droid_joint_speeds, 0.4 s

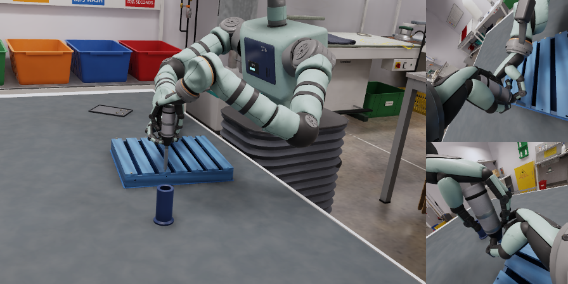R joints 78 8 -68 65 35 -21 116, 555 260 124, -15 90 -41, 99 16 0, 11, tips 14 23 90, 15 55 92, 5 38 52. L joints 47 51 -9 99 106 -102 14, 556 251 164, 1 -3 -100, -64 77 -3, 38, tips 13 -13 105, 20 -64 106, 5 -64 105. Torso joints 185. Base. Camera 1021 1328 567, -46 -82 -35, -88 46 9

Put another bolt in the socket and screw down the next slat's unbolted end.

[0.00, 0.00, 0.00, 0.00, 0.00, 0.00, 0.00, 1.00, 0.000, 0.000, 0.000, 0.000, 0.000, 0.000, 0.000, 0.000, 0.000, 0.02, 0.02, -0.04, 0.03, -0.03, -0.02, 0.04, 0.55, -0.001, -0.004, 0.000, 0.000, 0.000, 0.000, 0.000, 0.000, 0.000, 0.000, 0.000, 0.000, 0.000]
